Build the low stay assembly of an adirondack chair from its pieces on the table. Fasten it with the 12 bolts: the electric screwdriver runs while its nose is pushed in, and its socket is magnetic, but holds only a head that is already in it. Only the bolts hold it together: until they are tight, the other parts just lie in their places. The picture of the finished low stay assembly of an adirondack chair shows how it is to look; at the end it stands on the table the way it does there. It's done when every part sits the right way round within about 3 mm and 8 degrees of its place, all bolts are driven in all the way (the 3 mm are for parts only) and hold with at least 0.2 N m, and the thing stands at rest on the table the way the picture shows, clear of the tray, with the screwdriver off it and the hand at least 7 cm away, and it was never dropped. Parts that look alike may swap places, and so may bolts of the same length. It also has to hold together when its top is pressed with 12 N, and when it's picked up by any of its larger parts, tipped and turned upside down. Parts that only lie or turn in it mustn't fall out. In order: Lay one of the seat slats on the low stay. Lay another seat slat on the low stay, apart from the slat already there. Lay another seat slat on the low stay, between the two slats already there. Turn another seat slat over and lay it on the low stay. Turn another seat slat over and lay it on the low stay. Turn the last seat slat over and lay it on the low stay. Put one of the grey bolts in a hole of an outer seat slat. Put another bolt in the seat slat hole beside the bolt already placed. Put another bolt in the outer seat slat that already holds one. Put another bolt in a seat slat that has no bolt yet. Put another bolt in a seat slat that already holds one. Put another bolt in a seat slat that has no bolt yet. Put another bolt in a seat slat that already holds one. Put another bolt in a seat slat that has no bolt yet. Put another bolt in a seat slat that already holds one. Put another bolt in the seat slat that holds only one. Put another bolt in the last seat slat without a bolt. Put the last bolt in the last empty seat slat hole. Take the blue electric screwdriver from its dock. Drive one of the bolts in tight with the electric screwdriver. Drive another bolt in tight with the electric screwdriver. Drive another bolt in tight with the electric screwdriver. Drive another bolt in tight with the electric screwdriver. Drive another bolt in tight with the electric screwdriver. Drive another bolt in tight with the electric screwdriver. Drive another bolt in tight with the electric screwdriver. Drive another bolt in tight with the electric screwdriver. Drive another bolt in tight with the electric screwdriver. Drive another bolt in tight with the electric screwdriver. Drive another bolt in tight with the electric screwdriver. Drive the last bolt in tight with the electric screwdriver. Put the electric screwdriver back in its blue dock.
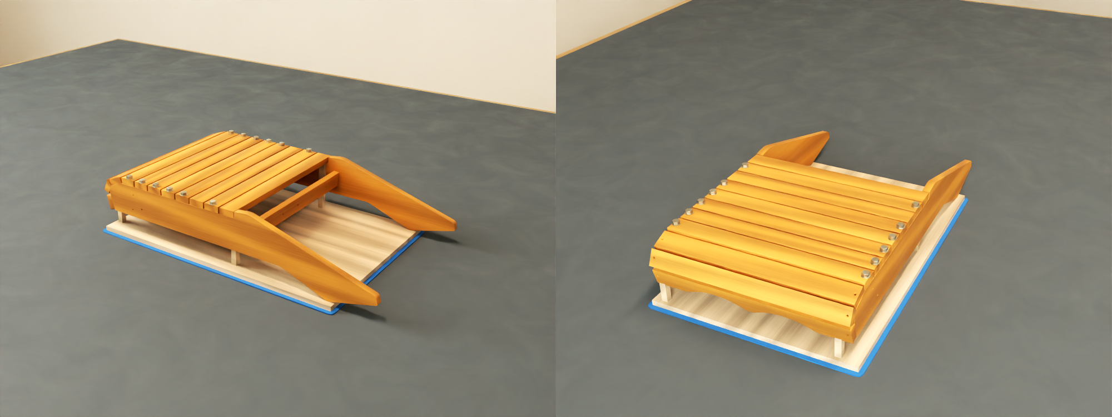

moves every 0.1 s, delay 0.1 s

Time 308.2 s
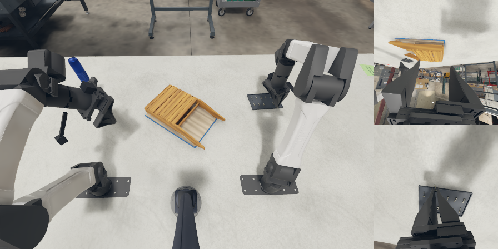C557 R603649365513598482415502448006 L435614331546577544430501571070

R525491463479461489500
R522491479488469490500
R516495494496478492500
R510503505504487494500
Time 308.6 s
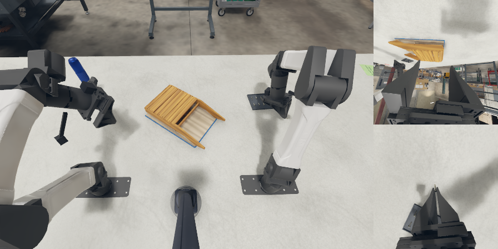C557 R608650355527591470433495426006 L435614331546577544430501571070

R504509511507494496500
R500511510506498498500
hold
R498501507
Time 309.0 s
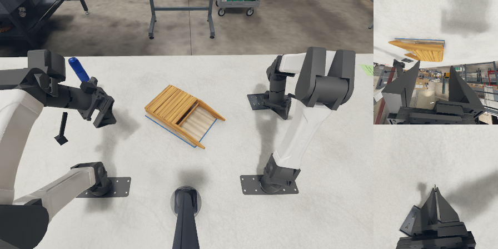C557 R609652356529592474436498423006 L435614331546577544430501571070

R498499504
R498498502501500500500
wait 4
R499504501499500500500
R499511498496500501500
R499515497495500501500
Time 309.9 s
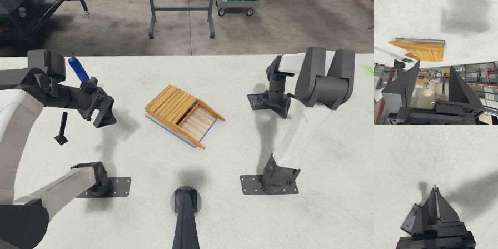C557 R609652357529592474436499423006 L435614331546577544430501571070

R498517497494500501500
R498516497
R498512498496500501500
R499506500498500500500
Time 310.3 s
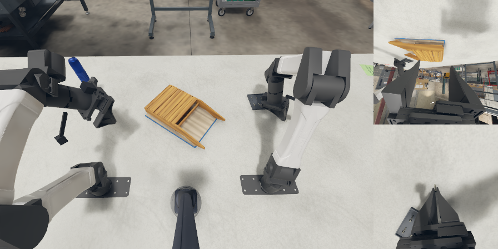C557 R608655356529591471436496423006 L435614331546577544430501571070

R499503501500500500500
R499502502
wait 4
R499502502500500500514
R499502502500500500506
hold
hold
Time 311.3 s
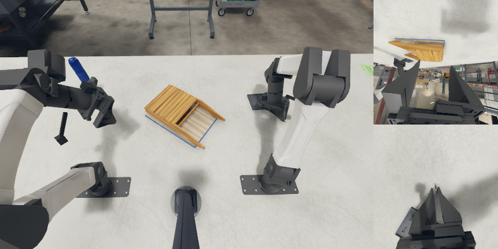C557 R609655356529591471436496423012 L435614331546577544430501571070

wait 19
R501501500501502500500
R505499497502505499500
R505499498
R502499500501502500500
R501499501501501500500
hold
hold
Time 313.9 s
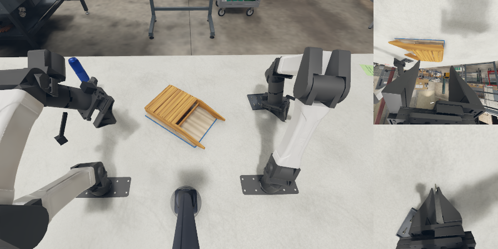C557 R609655356529591471435496424012 L435614331546577544430501571070

hold
hold
hold
hold
hold
R501499500501502500500
R504499498502504499500
hold
R502499500501502500500
R500499501501501500500
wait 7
R500499501501500500488
hold
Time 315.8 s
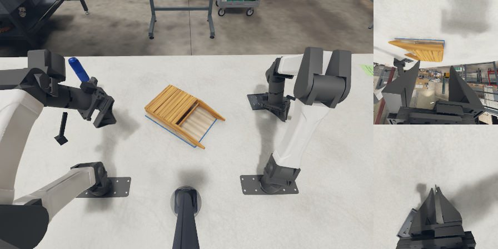C557 R609655355529591470434496425012 L435614331546577544430501571070

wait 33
R499497502
R498480503502500500500
R494461507504500499500
R481456523513502500500
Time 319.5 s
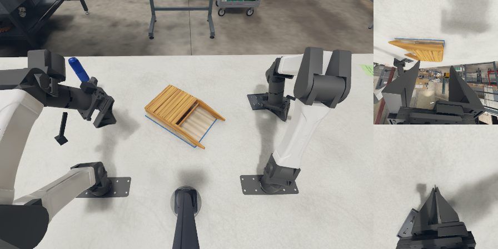C557 R609654355529591470435495424006 L435614331546577544430501571070

R466459543524504501500
R449475557531505503500
R438494562533506506500
R432506562532506508500
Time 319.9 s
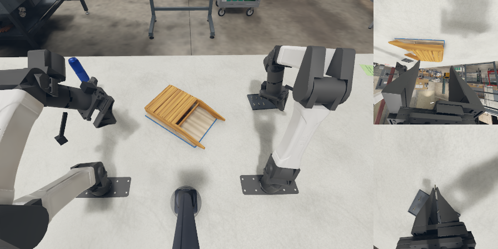C557 R600646367529595488435510425006 L435614331546577544430501571070

R430507562531506510500
R428503561531506511500
R425499560530505513500
R422496555528504515500
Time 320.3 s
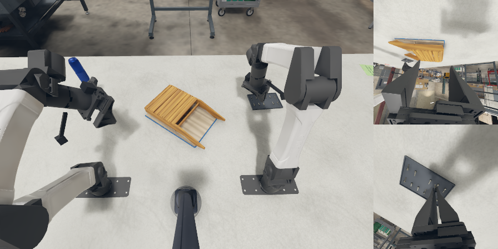C557 R582647380522597511432523430006 L435615331546577544430501571070

R419495549526504516500
R418492545524503517500
R418491542522503518500
R419488538521502520500
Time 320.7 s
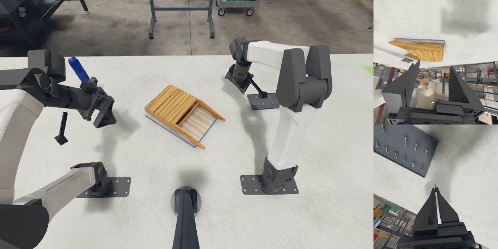C557 R561645391510595531429529435006 L435615331546577544430501571070

R420485534520501521500
R420484527518501521500
R418481522516500522500
R414477518515499522500
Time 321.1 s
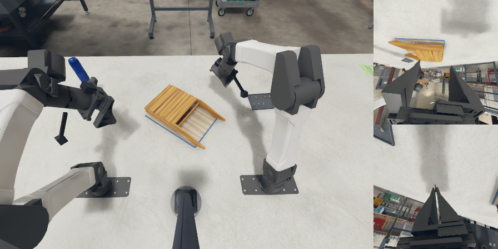C557 R541642397495589545426527439006 L435615331546577544430501571070

R412474517515499523500
R411473514514498524500
R412472510513498525500
R414472505511497525500
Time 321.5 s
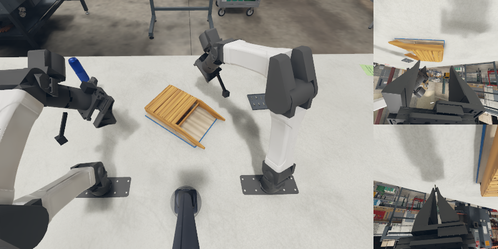C557 R518636399478581554424520439006 L435615331546577544430501571070

R416472500510496525500
R417471497508496525500
R419473495507496525500
R429489493505496522500
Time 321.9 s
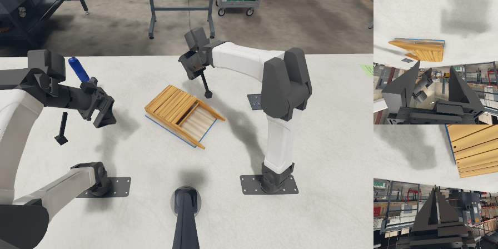C557 R498630397461571558424510436006 L435615331546577544430501571070

R442509493503496518500
R462521495503498512500
R482529496502499506500
R495537497500500501500
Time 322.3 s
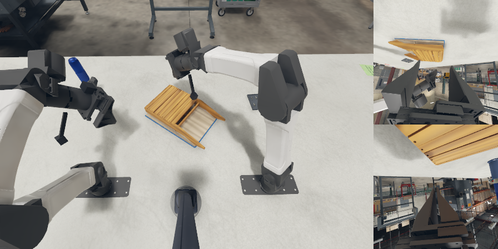C557 R485629395450562560425503434006 L435615331546577544430501571070

R500536499498501499500
R499521502
R497507503500501500500
R498502502
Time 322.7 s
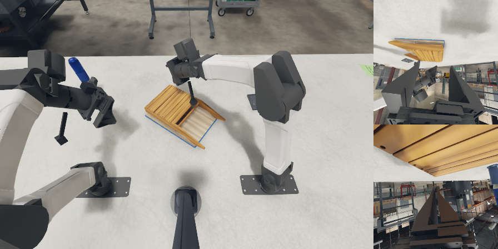C557 R485634394450563560425503434006 L435615331546577544430501571070

R498500502
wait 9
R497505504500501501500
R495512507499502502500
R494516508498503503500
R493519508
R494519506
R495515505
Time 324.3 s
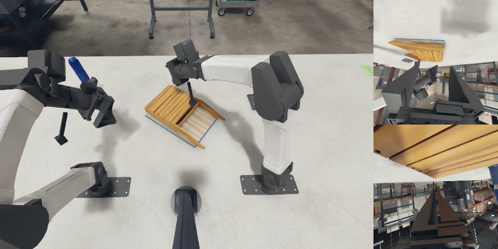C557 R485637395450563560424502435006 L435615331546577544430501571070

R496507504
R498501502500500501500
R499500501500500500500
hold
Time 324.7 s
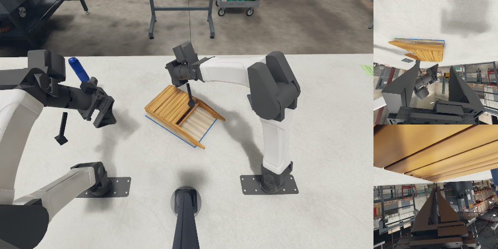C557 R484637395450563560424501435006 L435615331546577544430501571070

hold
hold
hold
hold
hold
R500501500
R502502498498501500500
R502503497497502500500
R501501499498501500500
R500499500500500500500
R499498501
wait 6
R500504501499500499500
R500514501498500498500
R500520500497500497500
R500521500
R500517500
R499507500499500499500
R499498501500500500500
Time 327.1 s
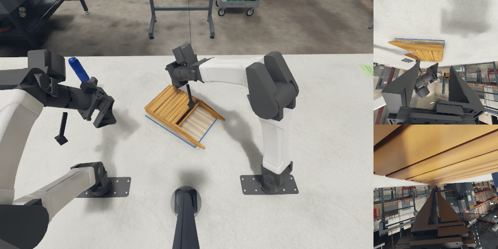C557 R484640395451565559424501435006 L435615331546577544430501571070

R499496501
hold
hold
hold
hold
R499496501501500500500
R498494503503499501500
R496493505504498501500
R497495504503499500500
R498497502501500500500
hold
R499497501
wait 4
R499497501501500500514
R499497501501500500504
hold
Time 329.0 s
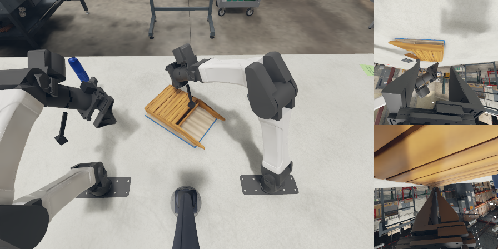C557 R484640395451564559424501435015 L435615331546577544430501571070

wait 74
R500495501
R504476503501501500500
R512455505501502500505
R526461508496504495500
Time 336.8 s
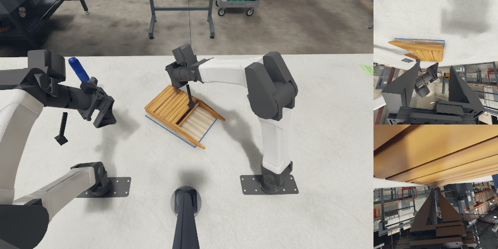C557 R485640395451565559424501435009 L435615331546577544430501571070

R542475513492506491500
R560492518489508489500
R574510520486510487500
R582522516483511486500
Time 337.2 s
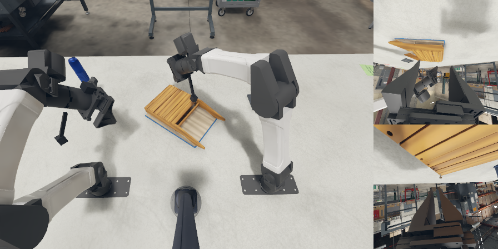C557 R490633399456568559421502438014 L435615331546577544430501571070

R581526511482511486500
R577527506481510487500
R574526501480508488500
R576524498480509489500
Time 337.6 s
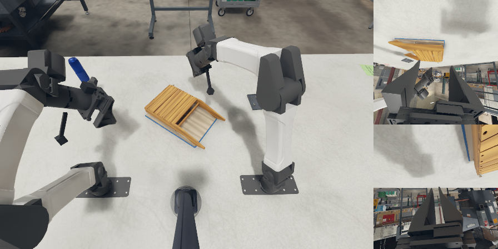C557 R515637406473580554413504450014 L435615331546577544430501571070

R578520496480509490500
R579518493479509491500
R578518489478509493500
R577518485478509493500
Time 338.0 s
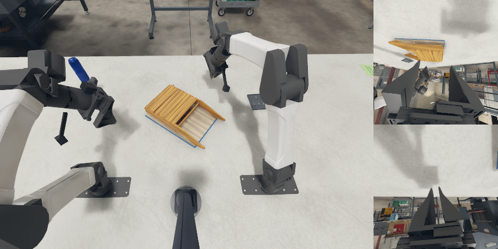C557 R537640408486589544409505460014 L435615331546577544430501571070

R577518480477509494500
R575516474476509495500
R573513469476509497500
R572508464475510498500
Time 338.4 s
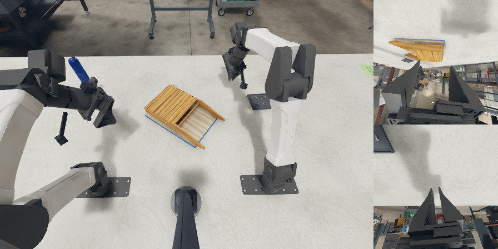C557 R559643405495595530405504470014 L435615331546577544430501571070

R571504460475510499500
R566502455475510501500
R560503452476509503500
R550518457479508503500
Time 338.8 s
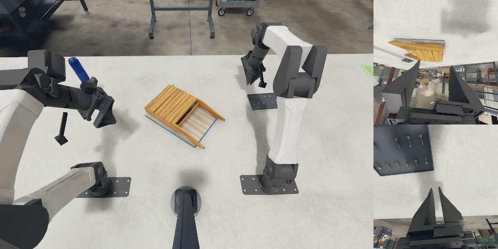C557 R579643397499599513402502482014 L435615331546577544430501571070

R538533468485506502500
R522532486494503501500
R509525499501501500500
hold
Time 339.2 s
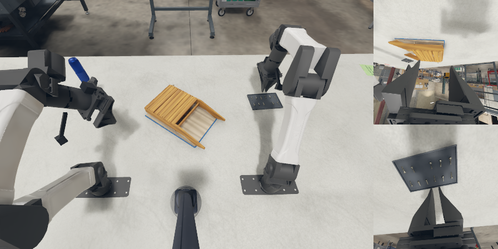C557 R591648388499600500401499490014 L435615331546577544430501571070

R500510511
R499508509503499500500
R498509504500499501500
hold
